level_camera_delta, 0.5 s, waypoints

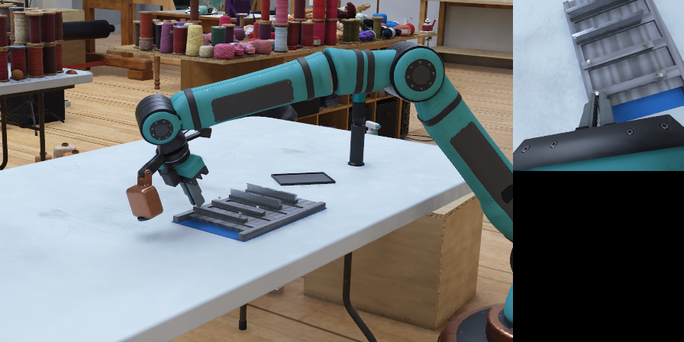R -119 527 1785, 33 86 38, 74 0 -67, 6. Base. Camera 572, 1 25 97, 100 -2 0

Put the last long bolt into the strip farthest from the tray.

R500506500500500500494 B500500500
